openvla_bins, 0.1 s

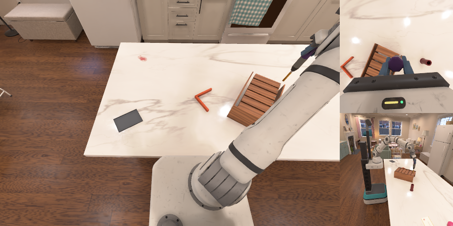R 642 -279 685, 4 17 98, 100 8 -5, 30. Base. Head 0 58. Camera 759, 0 -53 -85

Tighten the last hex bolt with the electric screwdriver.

128 128 128 128 128 128 0 128 128 128 128 128
